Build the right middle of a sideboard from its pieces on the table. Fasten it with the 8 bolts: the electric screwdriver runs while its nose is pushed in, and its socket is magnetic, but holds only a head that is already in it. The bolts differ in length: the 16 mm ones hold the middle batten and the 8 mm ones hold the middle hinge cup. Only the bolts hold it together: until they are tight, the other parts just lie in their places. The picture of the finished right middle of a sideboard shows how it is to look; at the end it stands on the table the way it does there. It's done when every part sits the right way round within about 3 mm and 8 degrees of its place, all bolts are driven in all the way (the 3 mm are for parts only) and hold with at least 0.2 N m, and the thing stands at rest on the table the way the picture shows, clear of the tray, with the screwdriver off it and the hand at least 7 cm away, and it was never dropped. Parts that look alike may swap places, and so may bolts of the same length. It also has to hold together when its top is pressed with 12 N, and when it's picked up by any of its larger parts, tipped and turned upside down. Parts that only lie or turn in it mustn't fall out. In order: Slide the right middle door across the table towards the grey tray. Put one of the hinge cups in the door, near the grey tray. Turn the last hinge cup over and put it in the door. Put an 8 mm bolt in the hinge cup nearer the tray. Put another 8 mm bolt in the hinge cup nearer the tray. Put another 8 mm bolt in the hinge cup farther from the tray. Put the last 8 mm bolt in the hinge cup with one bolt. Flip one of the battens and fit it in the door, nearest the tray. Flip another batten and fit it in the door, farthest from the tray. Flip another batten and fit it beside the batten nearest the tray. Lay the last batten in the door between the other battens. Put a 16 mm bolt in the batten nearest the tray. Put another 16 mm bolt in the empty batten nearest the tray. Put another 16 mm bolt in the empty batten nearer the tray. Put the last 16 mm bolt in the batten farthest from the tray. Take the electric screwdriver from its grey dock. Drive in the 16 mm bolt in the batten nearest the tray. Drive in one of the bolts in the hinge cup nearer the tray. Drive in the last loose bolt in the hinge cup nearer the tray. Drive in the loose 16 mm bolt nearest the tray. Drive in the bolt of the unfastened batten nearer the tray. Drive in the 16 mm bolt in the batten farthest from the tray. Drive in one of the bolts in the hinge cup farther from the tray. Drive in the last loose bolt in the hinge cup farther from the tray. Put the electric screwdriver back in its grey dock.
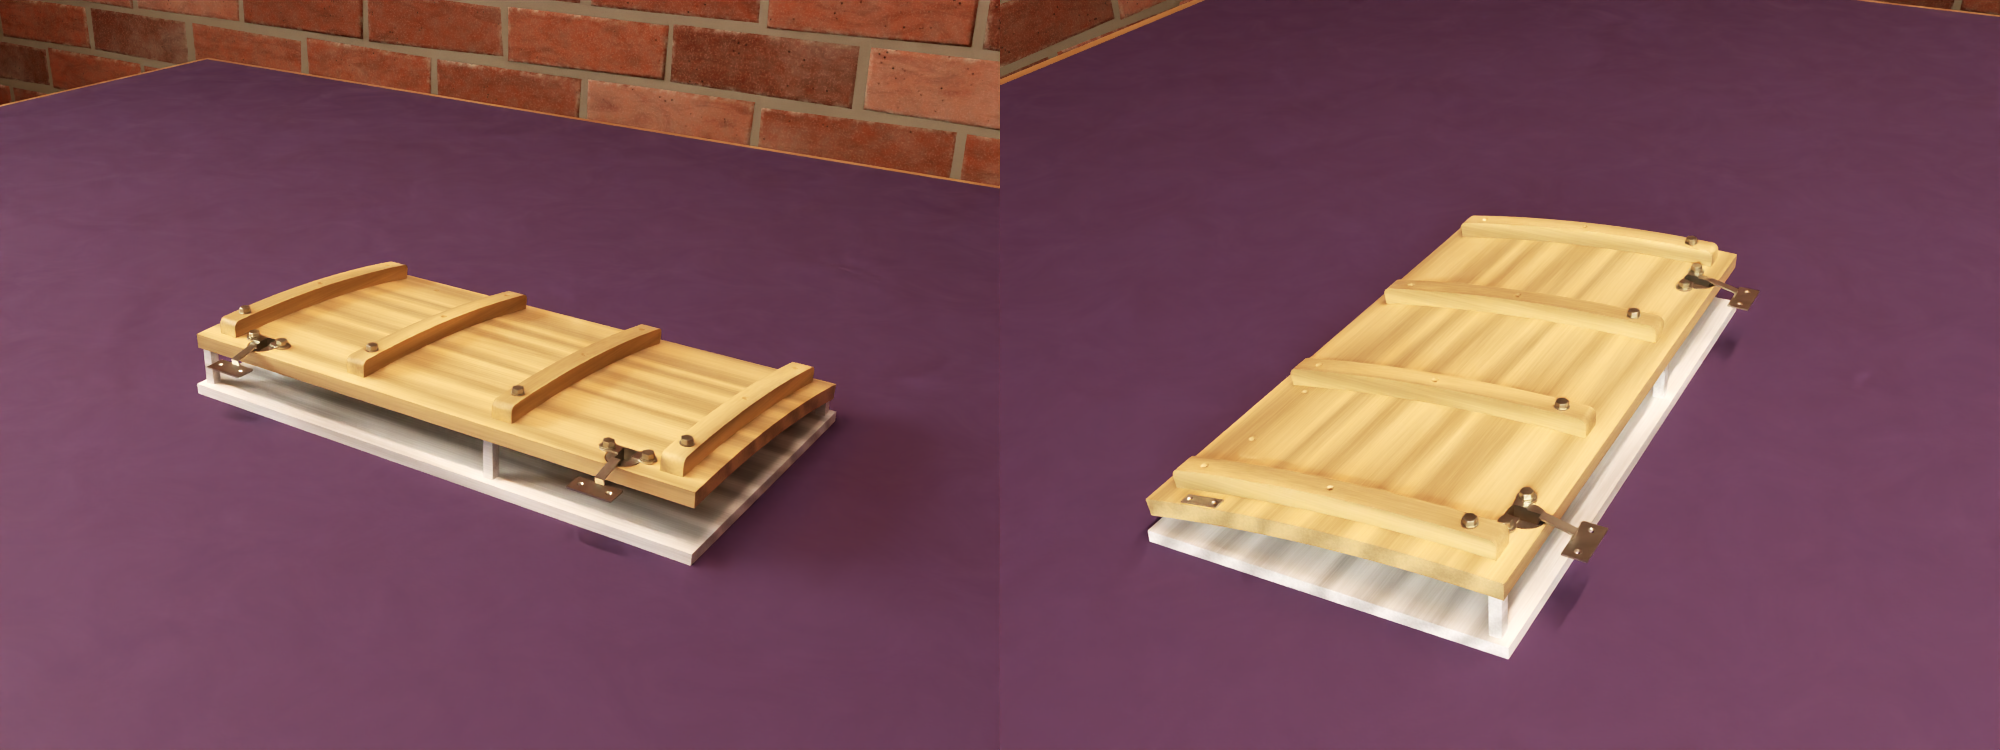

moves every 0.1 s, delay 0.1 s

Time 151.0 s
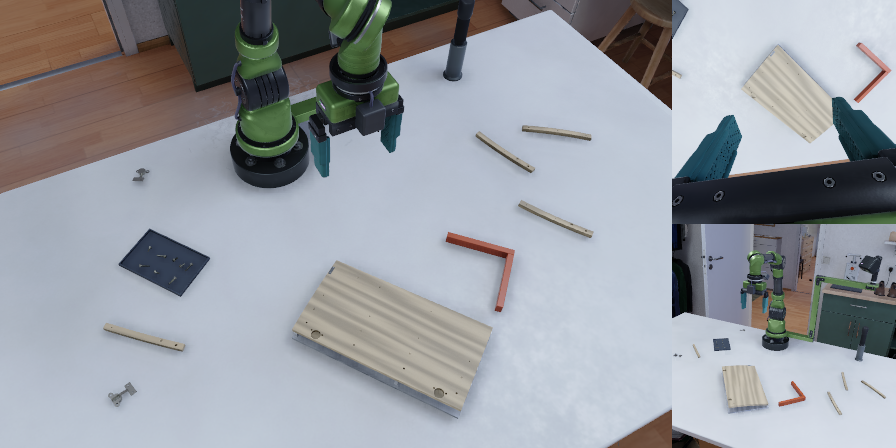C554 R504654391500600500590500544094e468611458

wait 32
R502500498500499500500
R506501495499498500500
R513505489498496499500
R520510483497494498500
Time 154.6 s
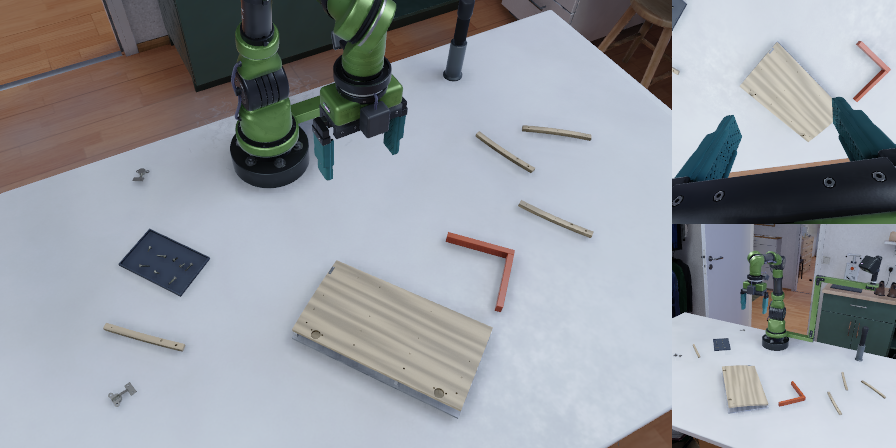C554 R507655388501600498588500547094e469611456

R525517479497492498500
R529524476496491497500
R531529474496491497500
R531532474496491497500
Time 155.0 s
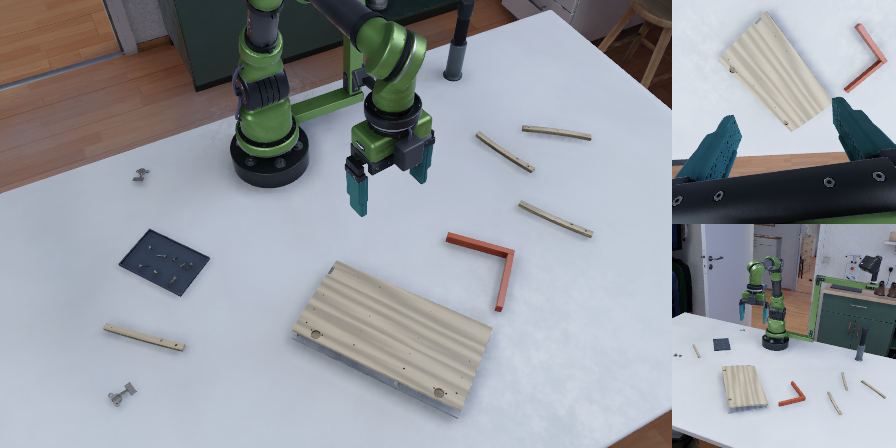C554 R519665378505600494581500558094e475615447

R531535475496490497500
R531537475496490496500
R531537475496491496500
R530537476496491496500
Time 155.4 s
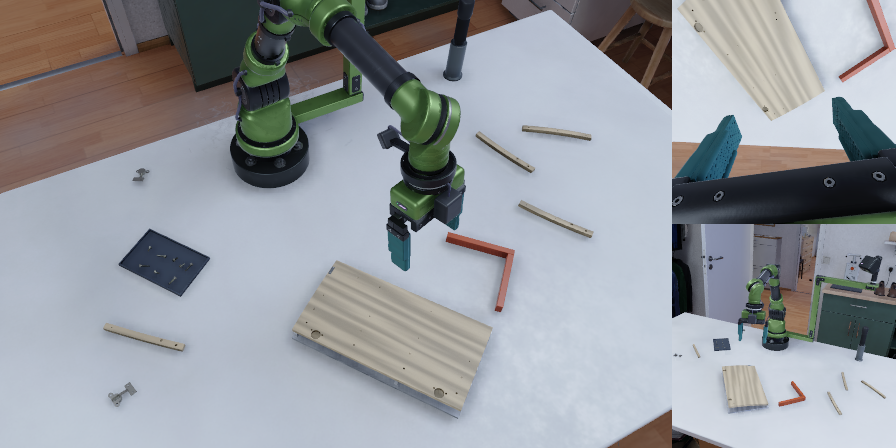C554 R533681367510599490572500570094e482621436

R529538477496491496500
R528539477496491496500
R528539477497492496500
R527539476497492496500
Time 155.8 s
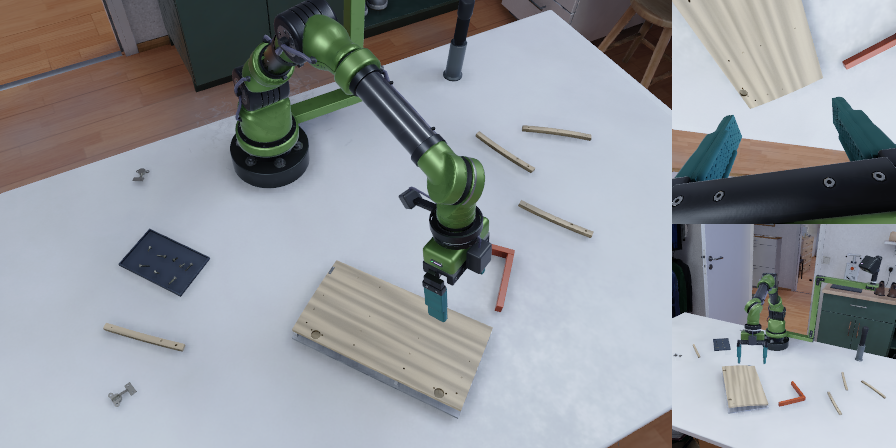C554 R545698356517598487562500579094e489631425

R526539477497492496500
R525539480497492497500
R523538483497493497500
R521537485498493497500
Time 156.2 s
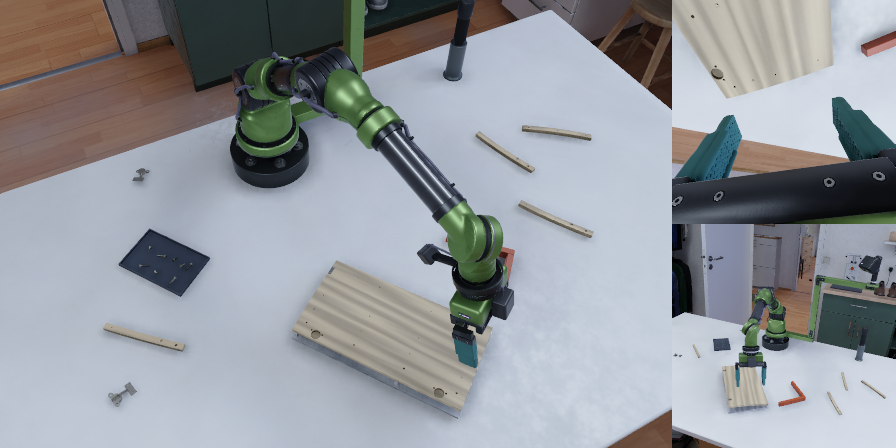C554 R557715347523596486552500585094e496645415

R517532487498495497500
R513526490499497498500
R508518493499497499500
R504511496499498499500
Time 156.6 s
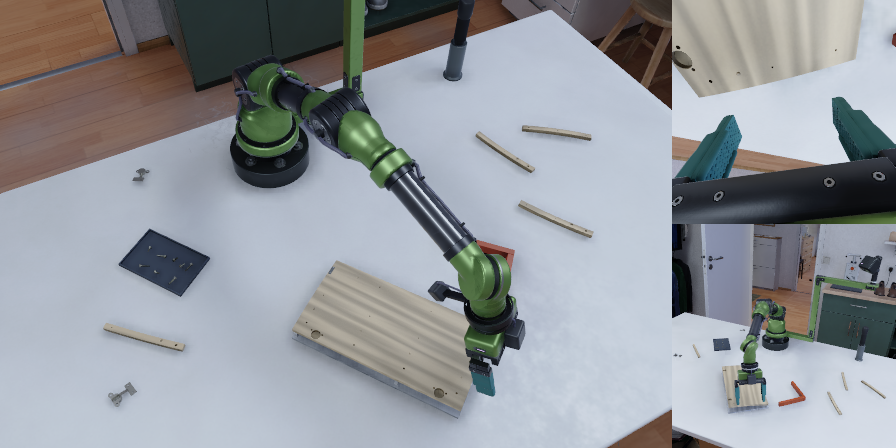C554 R562727343526595486546500589094e499656410

R502505497
hold
hold
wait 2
R500502500
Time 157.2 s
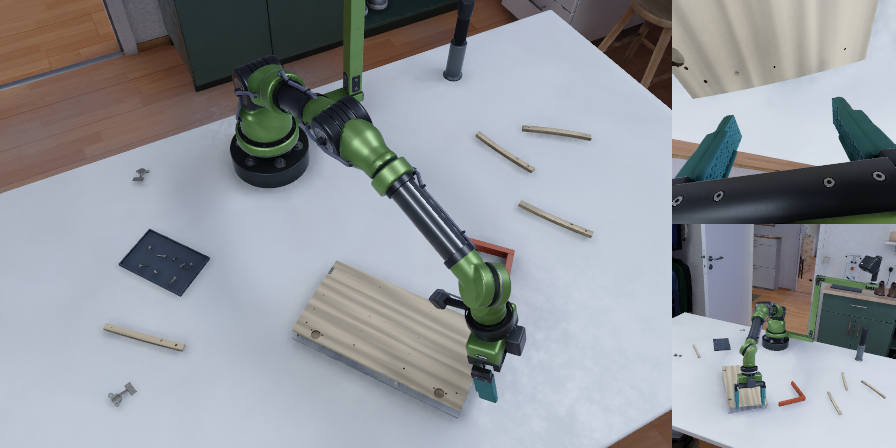C554 R563728342527595486546500589094e500657410

R500507500
R500513500
R499518500
R497520501
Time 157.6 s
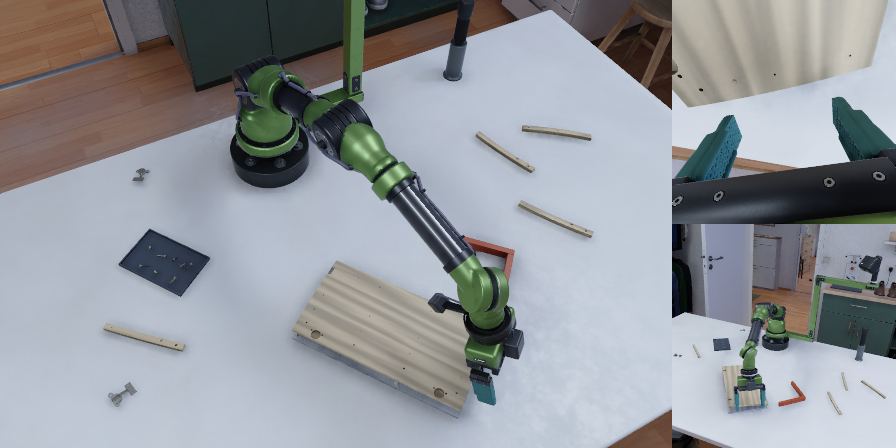C554 R563734342527595486546500589094e500659409

R494515503
R490508505
R487502506
R485501507
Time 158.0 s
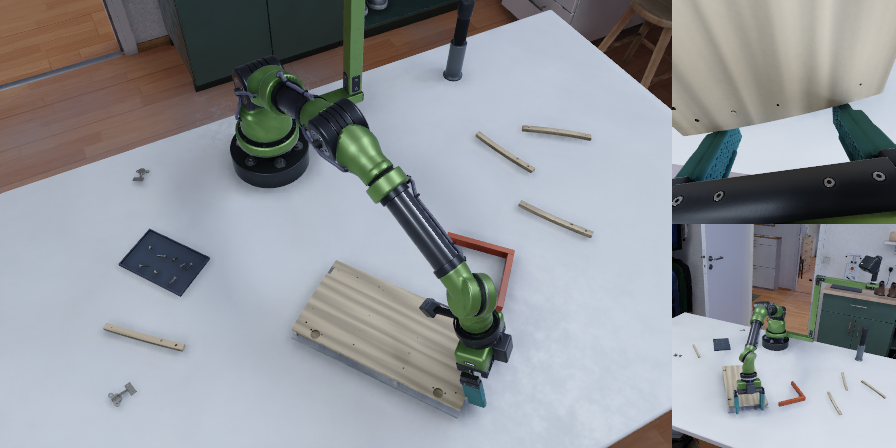C554 R559738344528595485545501589094e497656409

R484501508
R483501508
R484501508
R484501508
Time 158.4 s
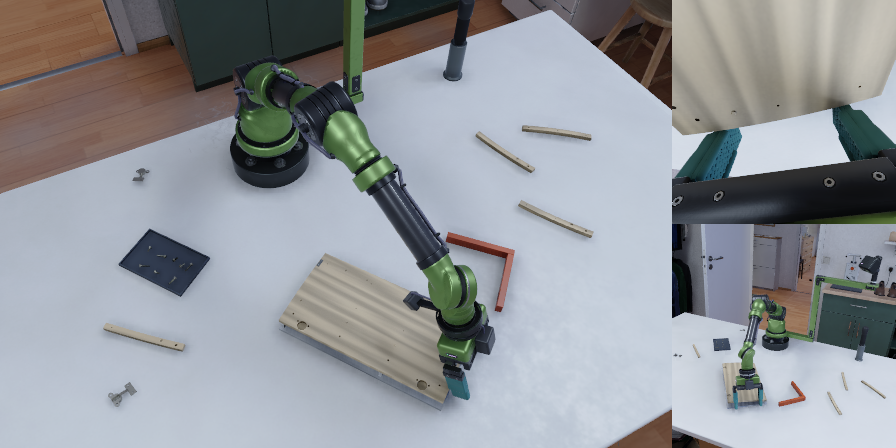C554 R553738347528595485546501589094e492649410

R484501508
R484501508
R484501508
R485501508
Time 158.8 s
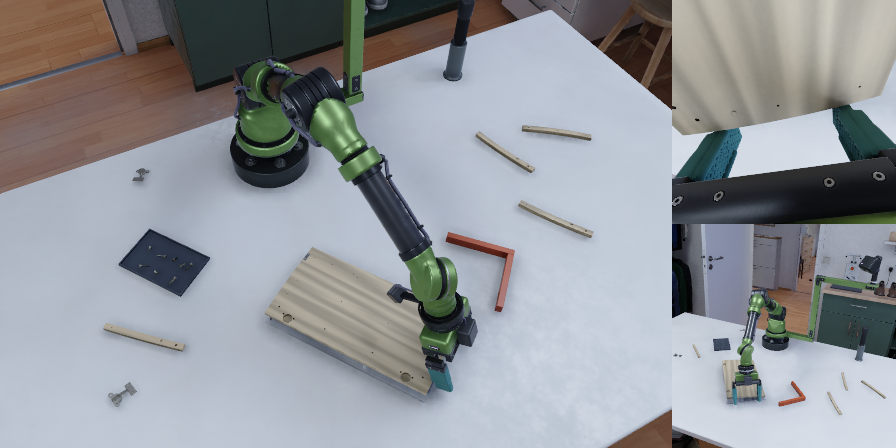C554 R546738351528595485546501589094e488644412

R486501507
R489500505
R496496502
R502490499
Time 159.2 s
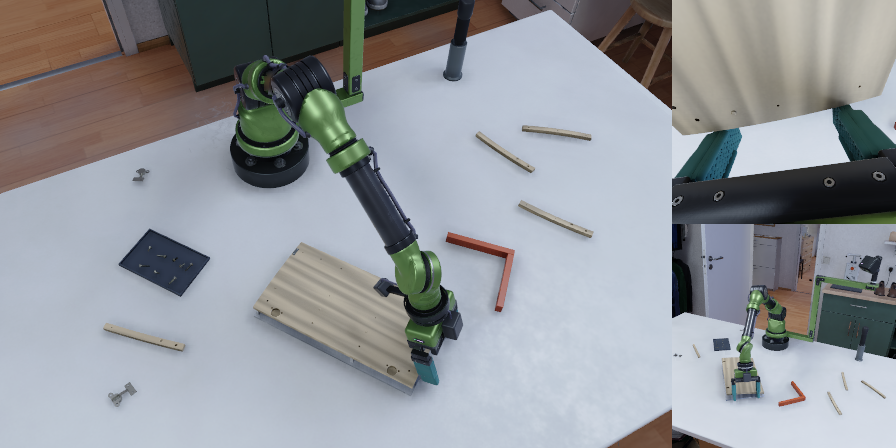C554 R542737353527595486546500589094e485641413

R503481498
R501477499
R500480500
R501485500
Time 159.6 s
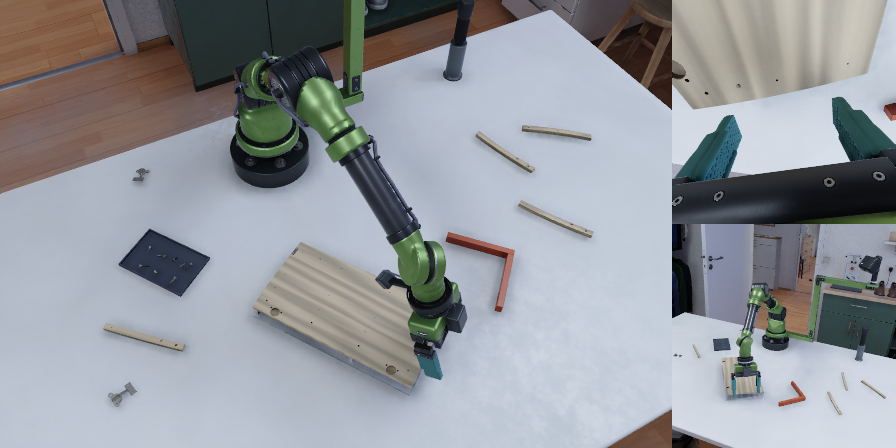C554 R543729353527595486546500589094e485638415

hold
R500498500
hold
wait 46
R497497500
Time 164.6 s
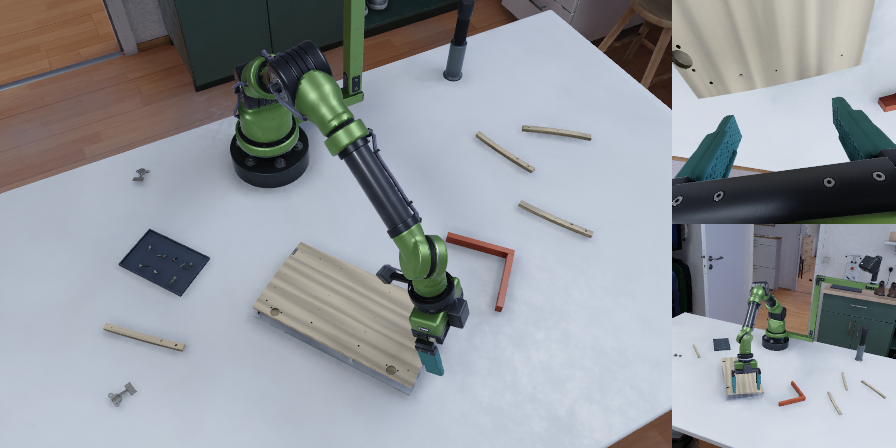C554 R543727353527595486546500589094e485637416

R492493499500498500497
R483489499501495501500
R473486499501493502494
R464485497501491502500
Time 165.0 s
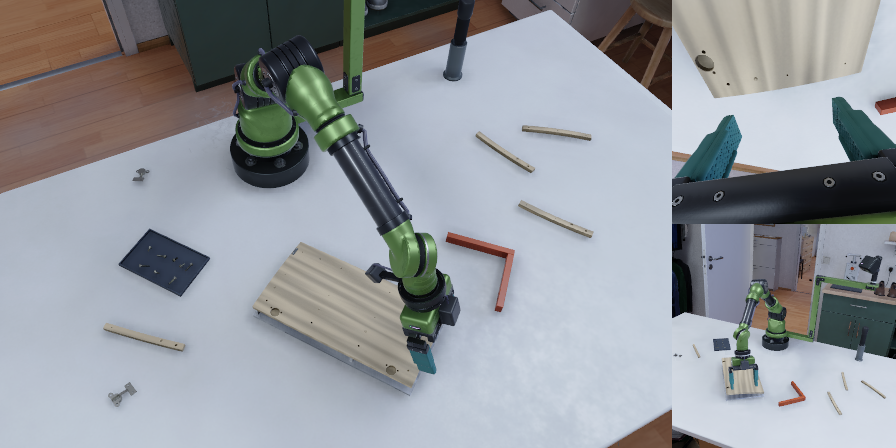C554 R535722352527596488540500592094e479634417

R457487496501489503491
R452491496501488503500
R450494497501487503497
R449496496501487504500
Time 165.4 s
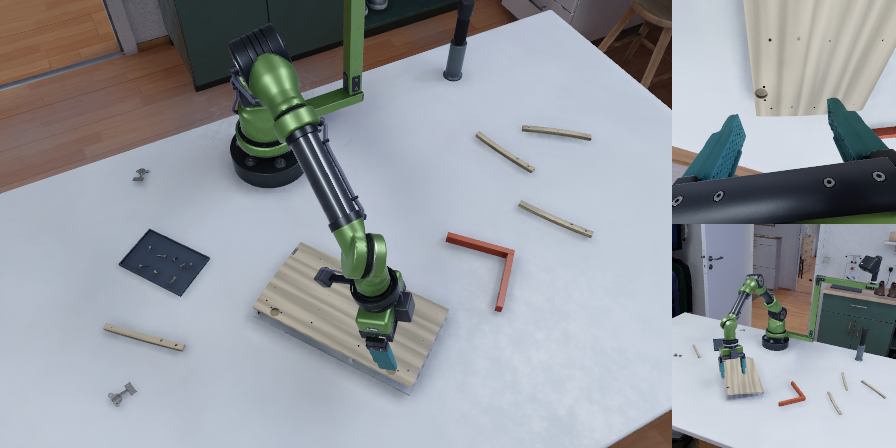C554 R515718351524597494523501597082e468631418

R450497496501487504497
R450498495501487504500
R449499494501487504496
R450500494500487504500
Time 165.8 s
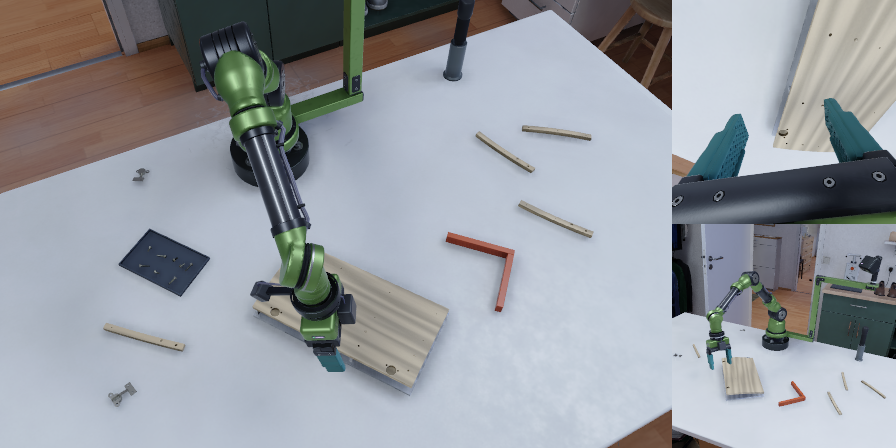C554 R492717349519598500503500600075e459630418

R450500495500487504497
R450501495500487504500
R449502494499487503497
R448503493499487503500
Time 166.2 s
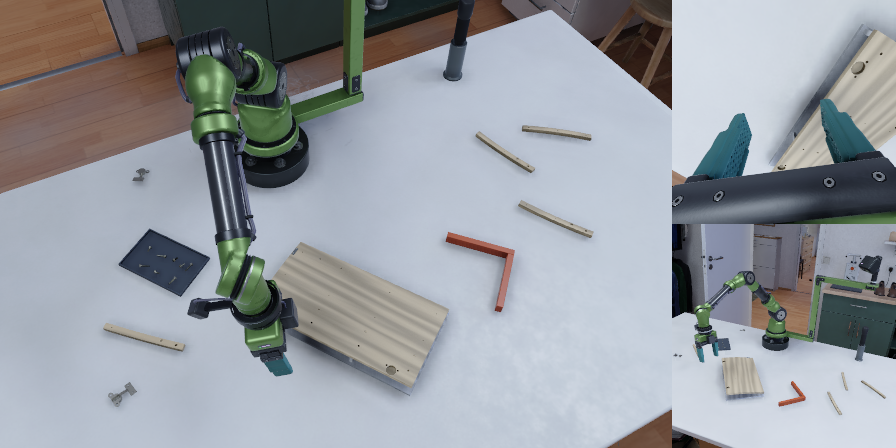C554 R469717347514599502482500598069e451632417

R448505493499487504497
R448507494499487504500
R448507495499487504496
R449507494499487503500
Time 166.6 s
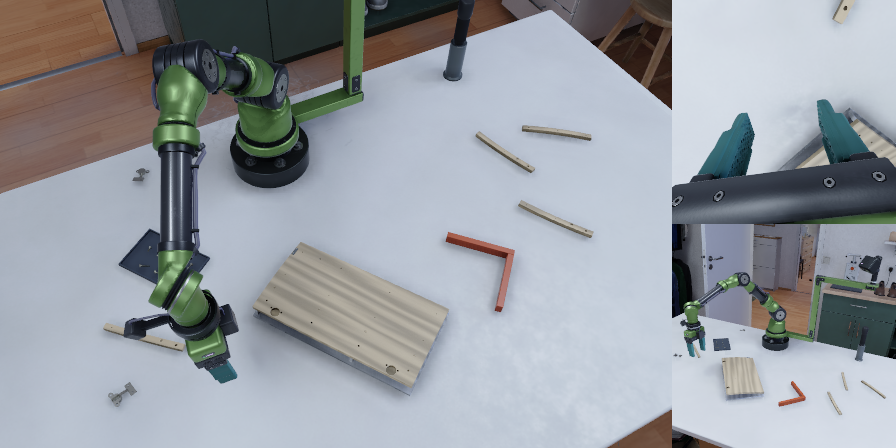C554 R446720344508600503463500593062e443636415

R450508493498487503500
R451510493498488503500
R453512494498488503495
R458514495498489503500
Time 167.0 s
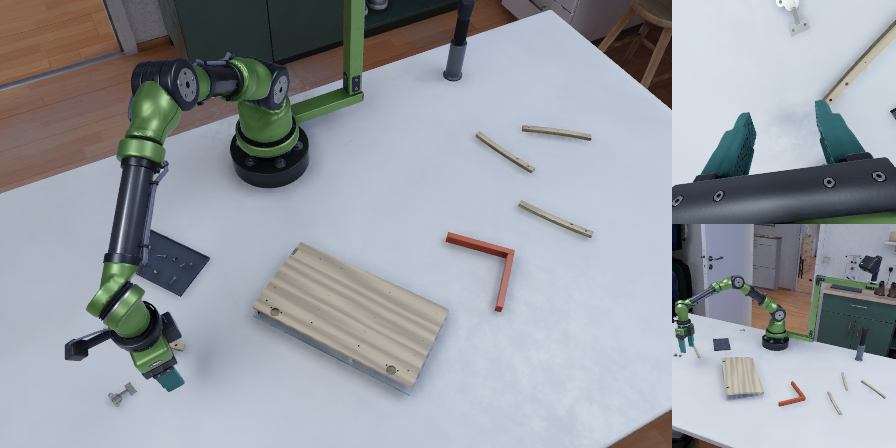C554 R424724342503600502446500584057e434642413

R464515496498491503500
R472515497499493502500
R479514498499495501500
R488510498499497501500
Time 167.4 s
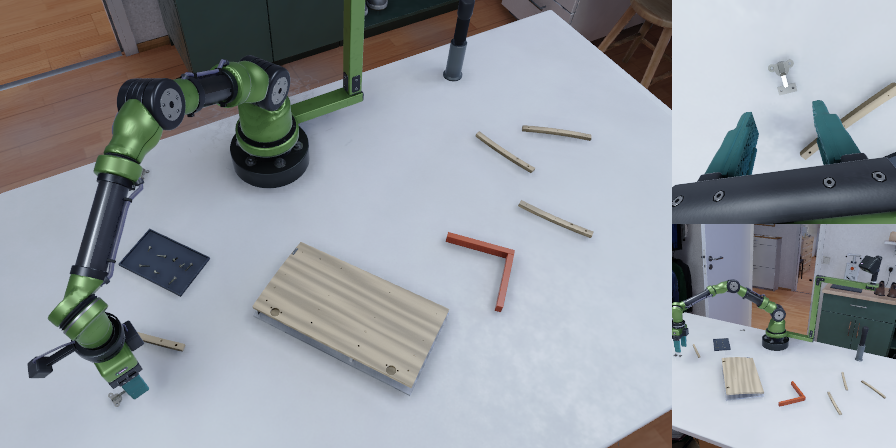C554 R411730340501600501436500577057e429648411

R494507499
hold
hold
hold
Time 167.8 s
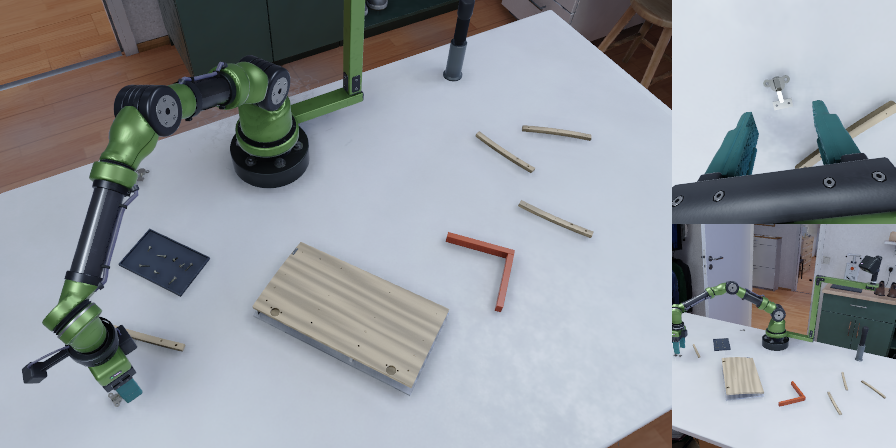C554 R409732340500600500436500577057e428649411

hold
R500500500500499500500
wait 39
R500500500500500500488
R500504500
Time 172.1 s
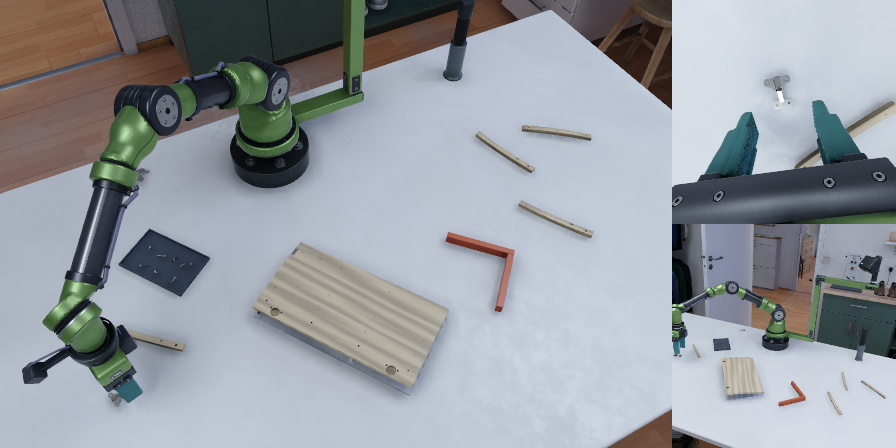C554 R409732340500600500435500576057e428649411

R501510500500499500476
R501515500500498500500
R501519500500497500500
R501517500
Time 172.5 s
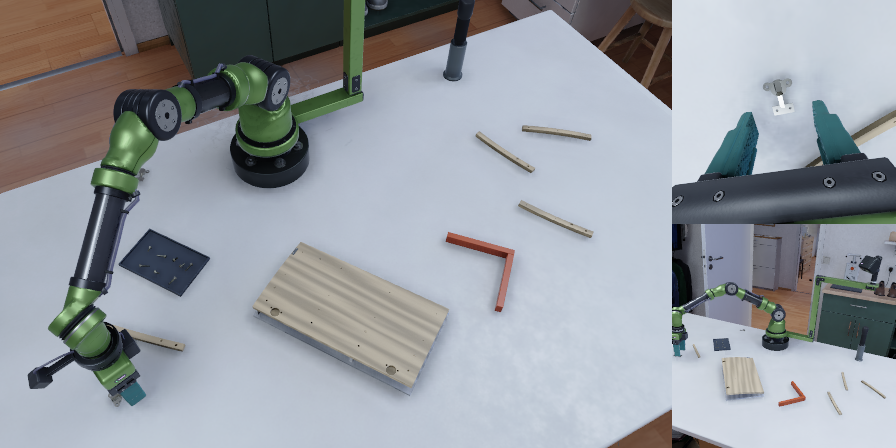C554 R410738340500600500433500574056e427652410

R501511500500499500500
R500506500
hold
hold
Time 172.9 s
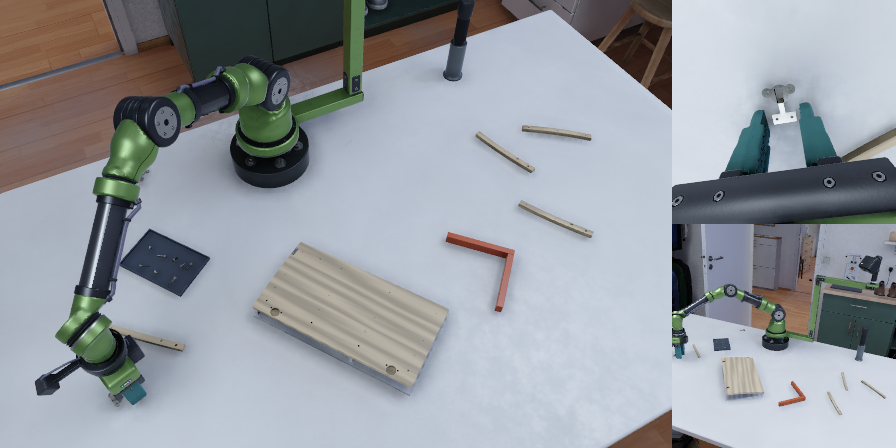C554 R410741340500600500432500574033e427653409

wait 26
R500501500500500500467
hold
hold
hold
hold
hold
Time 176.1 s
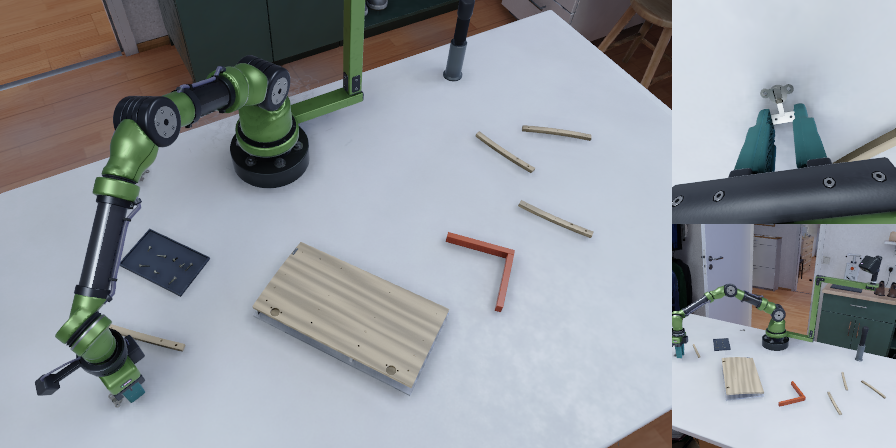C554 R410741340500600500432500574022e427653409

hold
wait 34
R500498501
R501494501500503500500
R504487503500508500500
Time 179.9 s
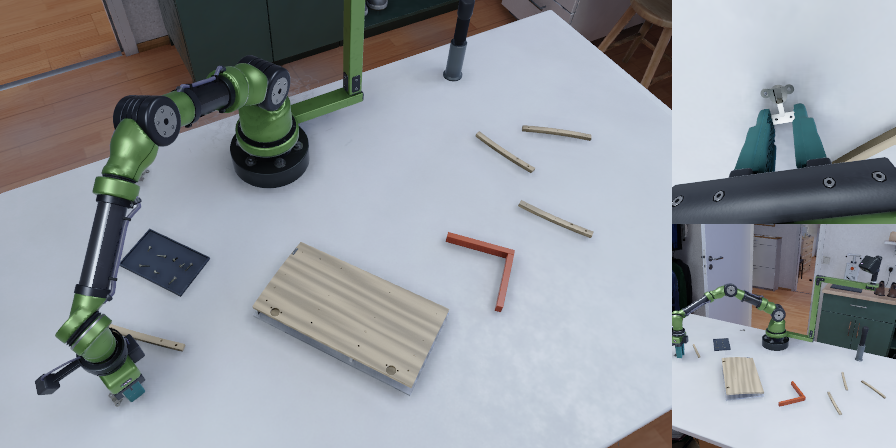C554 R410740340500600500434500575022e427652410

R509483506501514499500
R515480508502522498500
R520479510502528497500
R523482512501533497500
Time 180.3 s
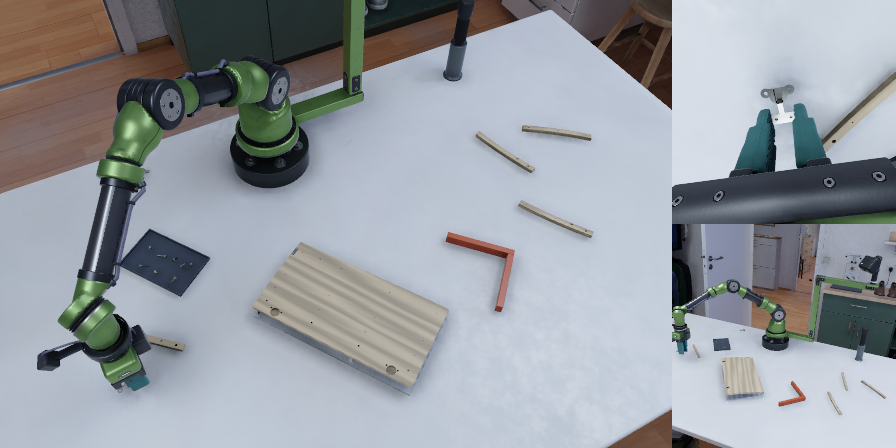C554 R416732344503600501460500592022e431645413

R525485513501536497500e517476511
R525488514501537496500
R525489513500537496500
R525490513500537496500
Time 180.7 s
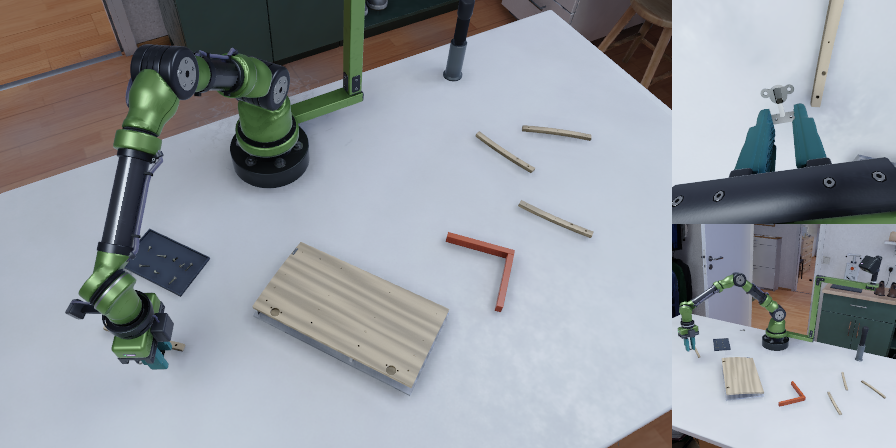C554 R428726350508600498516501599022e438634419

R524491512500537496500
R524493512499537497500
R523494512498537497500
R523494511498537497500
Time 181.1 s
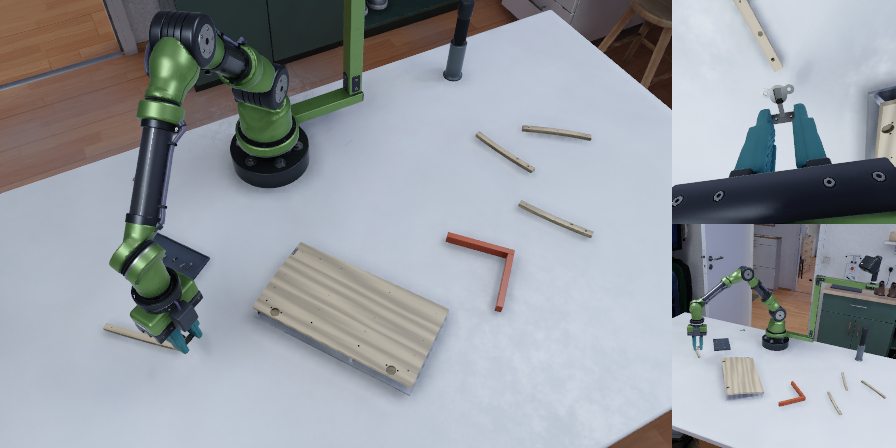C554 R438723355510599490567500574022e446626426

R523494511498537498500
R524495512497537498500
R523496513497536498500
R522498513497537499500
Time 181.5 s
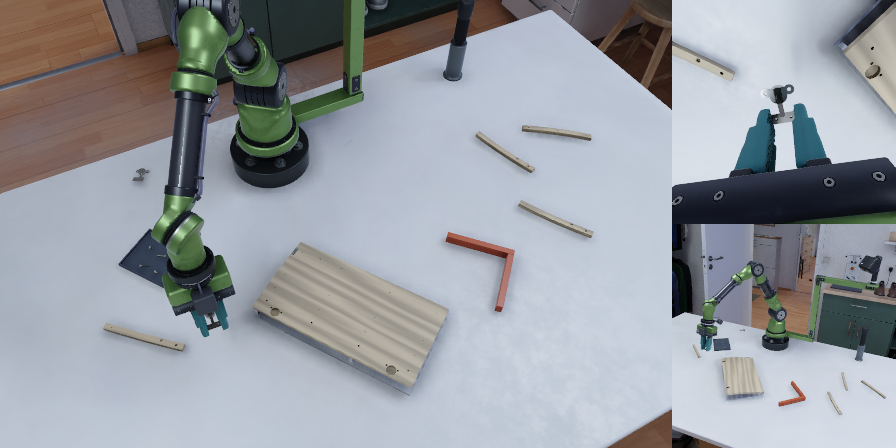C554 R449721360505598481596500527022e456619434

R521499512497537500500
R520501512497536500500
R519504511497534500500
R516506509497528500500
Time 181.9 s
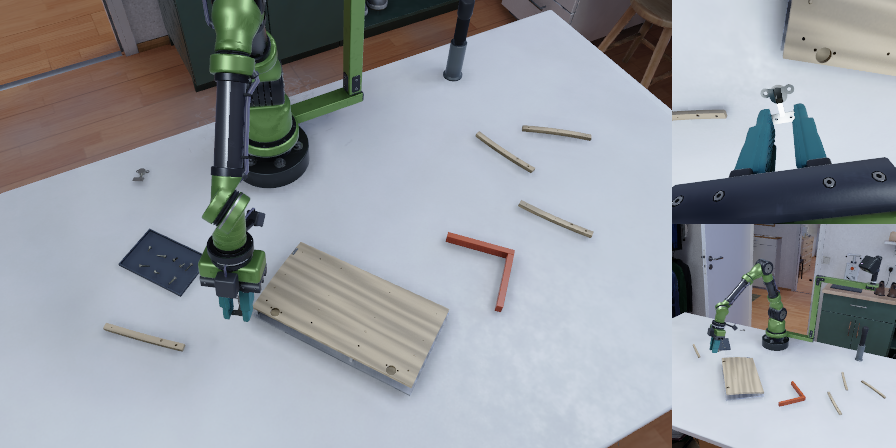C554 R458721365493597476596500473022e466616439

R512506508498521500500
R508506505499514500500
R504505502500508500500
R502503501
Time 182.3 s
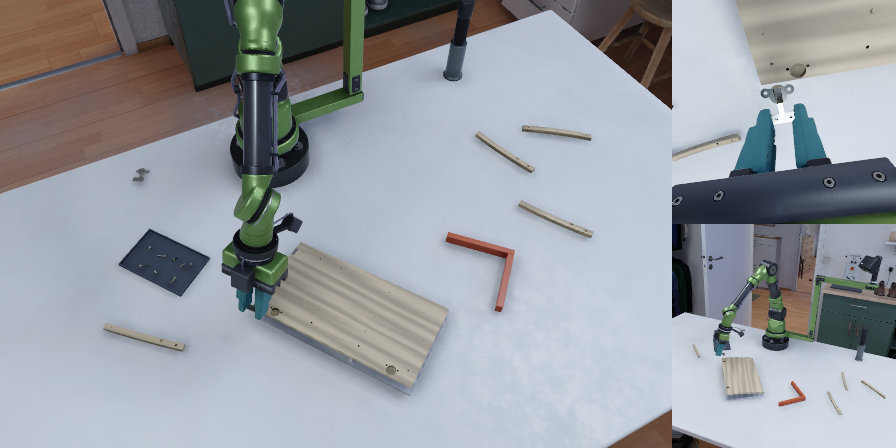C554 R462724368488596477588500452022e471617439

hold
R500500500
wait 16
R503503498
R507507496
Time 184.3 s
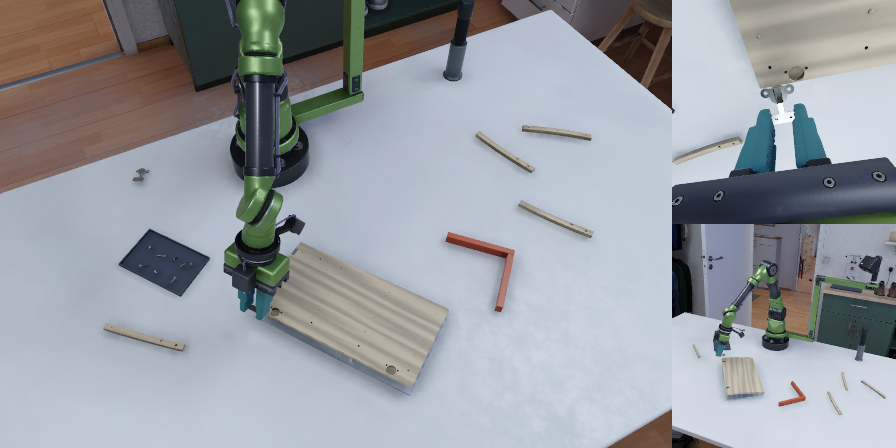C554 R462724367488596477587500451022e471617439

R509510494
R509512494
R507511497
R503508499
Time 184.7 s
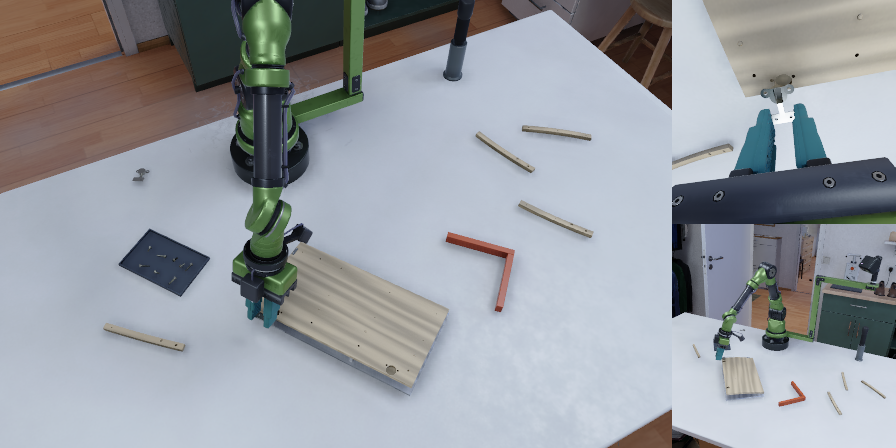C554 R466729365487597477587500451022e474620434

R501504501501500500500
R501502502502500499500
R501501501504500498500
R500502500506500497500
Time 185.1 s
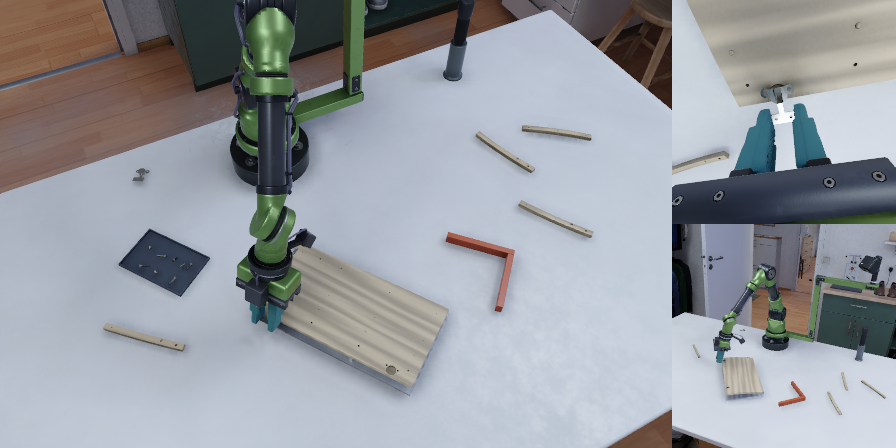C554 R466730365488597479587500451022e474620433

R499503500507500496500
R500503500508500496500
R500503500507500496500
R500503500506500497500
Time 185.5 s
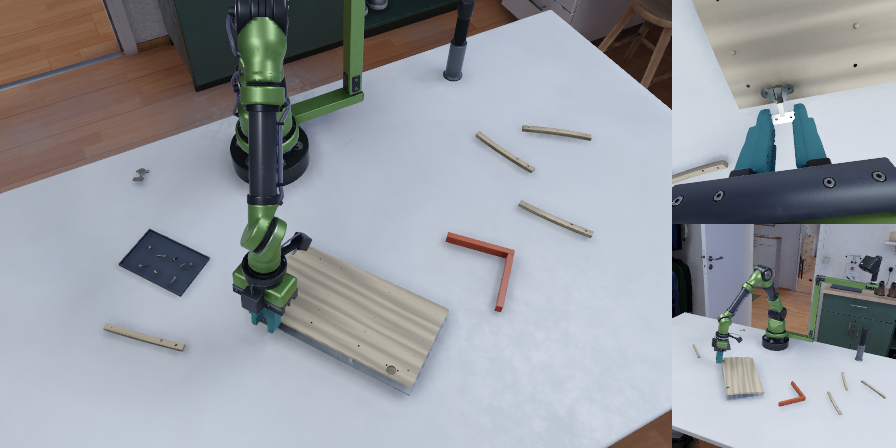C554 R466732365494599490587500451022e471623428

R500503500505500497500
R500504500504500498500
R500504500503500499500
hold
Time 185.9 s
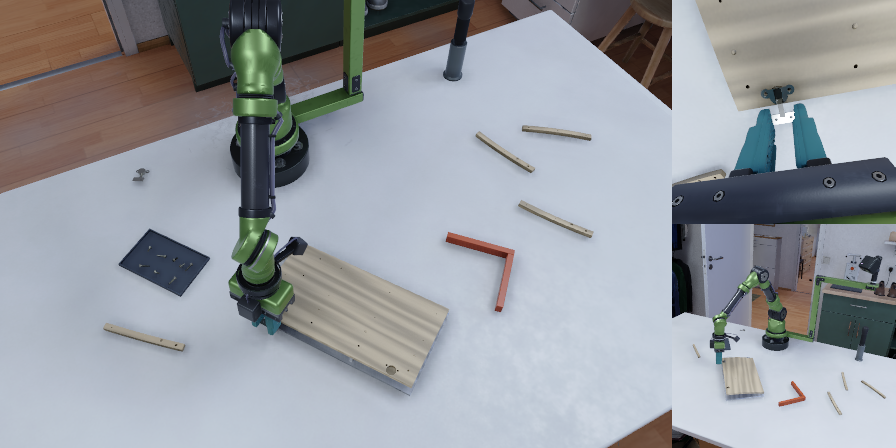C554 R466733365498600497587500451022e469625425

R500501500
R500500500500500499500
R500500500
hold
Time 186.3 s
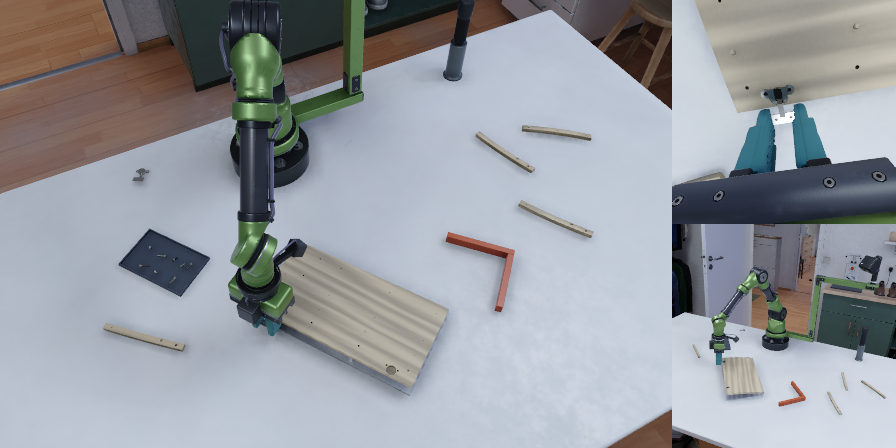C554 R466733365499600498587500451022e469625425

R500500500500500500514
R500500500500500500508
hold
hold
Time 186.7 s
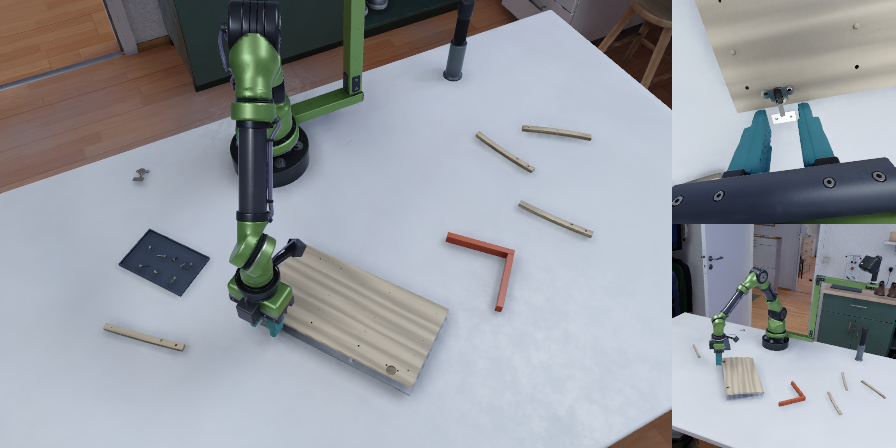C554 R466733365499600498587500451036e469625425

hold
hold
R500500500500500501506
R500497500
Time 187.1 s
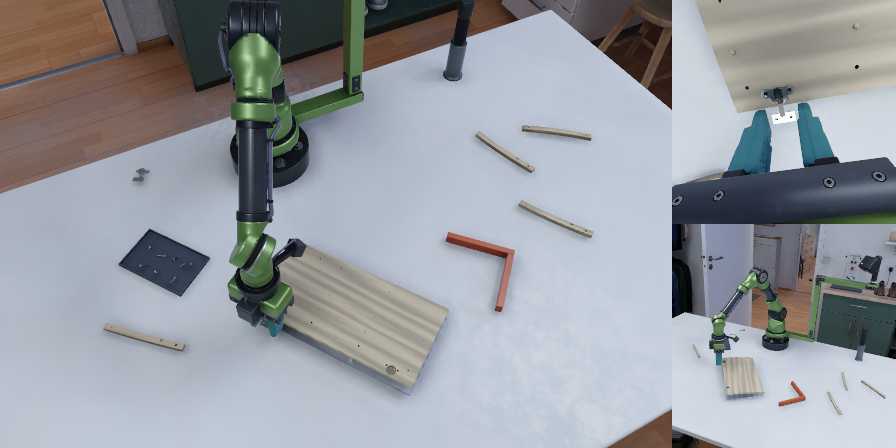C554 R466733365499600498587500451030e469625425

R500494500500500500512
R500492500
R500492500
R500495499
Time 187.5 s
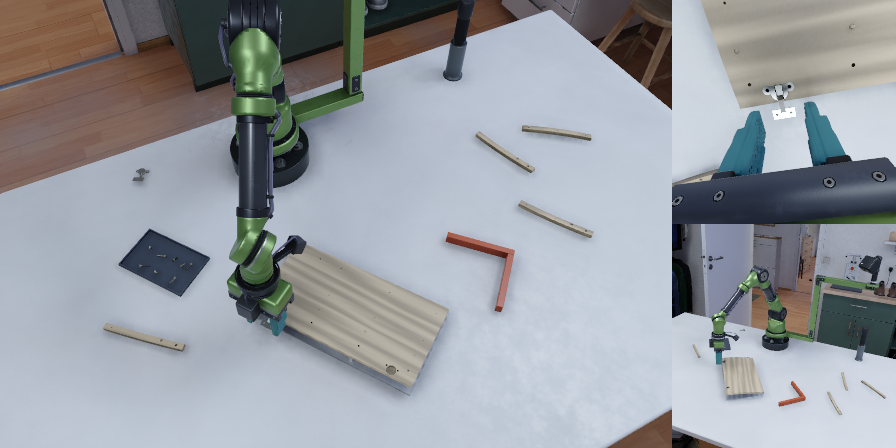C554 R466730365499600498587500451042e469623427

hold
hold
hold
Re505500500
hold
